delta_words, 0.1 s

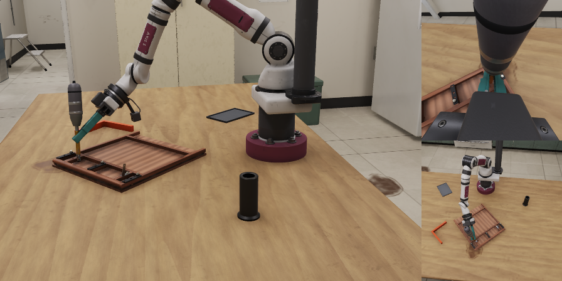R -369 425 1275, -66 63 -42, -36 22 91, 9. Camera 1254, -1 33 95, 100 2 0

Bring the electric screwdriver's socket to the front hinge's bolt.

R left 1 tipaway 0 close 9
